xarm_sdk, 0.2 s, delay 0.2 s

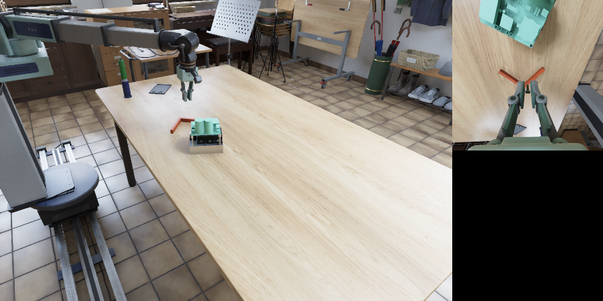R 610 -692 941, -3 12 -99, -100 -5 2, 11. Base. Camera 153 -1765 1428, 43 71 -55, 86 -52 1
arm.set_servo_cartesian([610.0, -692.3, 941.4, 178.7, 7.1, -87.2])
arm.set_gripper_position(97)
base.move(0.0, 0.0, 0.0)

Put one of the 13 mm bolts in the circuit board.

arm.set_servo_cartesian([592.7, -729.3, 946.1, 178.3, 17.2, -103.3])
arm.set_gripper_position(64)
